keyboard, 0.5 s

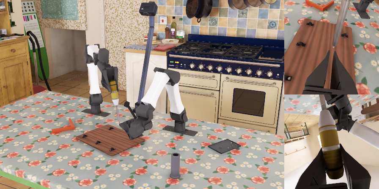R -151 557 1730, 41 36 -84, 91 -8 41, 36. L -115 737 1697, -65 49 58, 68 4 73, 10. Camera 1600, 0 32 95, 100 1 0

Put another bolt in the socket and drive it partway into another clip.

R> a35 f15 s32 i1 e6 j2 x10 L> d11 f11 s9 k19 e15 j12 z12
